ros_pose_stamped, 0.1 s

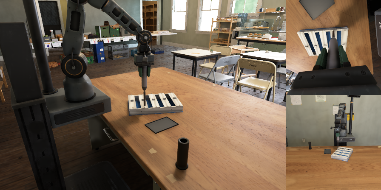R 374 -123 241, 0 0 -100, -93 37 0, 30. Base. Camera -169 -914 514, 52 77 -38, 83 -56 -2
pose: {position: {x: 0.3737, y: -0.1228, z: 0.2409}, orientation: {x: -0.563, y: 0.827, z: 0.001, w: 0.002}}
gripper: {position: 0.0304}
base: {forward: 0.0000, left: 0.0000, turn_left: 0.000}

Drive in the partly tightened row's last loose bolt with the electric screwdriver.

pose: {position: {x: 0.3651, y: -0.1180, z: 0.2438}, orientation: {x: -0.563, y: 0.827, z: 0.001, w: 0.002}}
gripper: {position: 0.0012}
base: {forward: 0.0002, left: 0.0000, turn_left: 0.000}
